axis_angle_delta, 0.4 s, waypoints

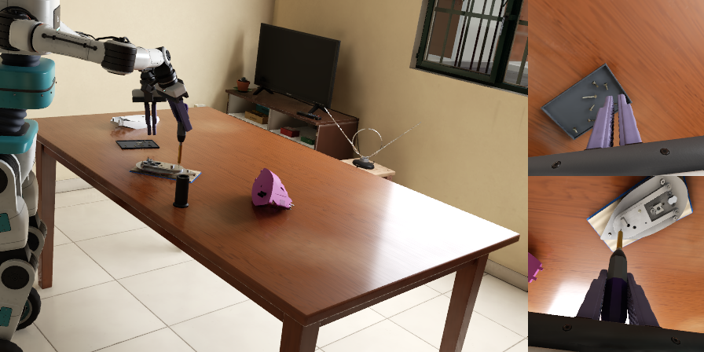R 566 -30 176, 41 20 -89, -43 90 0, 29. L 476 296 56, 11 -10 -99, 98 -17 13, 8. Base. Camera 335 -2084 726, 24 92 -32, 97 -21 12

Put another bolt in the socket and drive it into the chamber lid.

right position: 0.0 0.0 0.1; rotation: 0.69 -0.58 0.44 0.1; gripper: 1.9
left position: -0.7 1.0 -0.6; rotation: 0.01 0.84 0.54 8.5; gripper: 0.9
base: 0.0 0.0 0.0
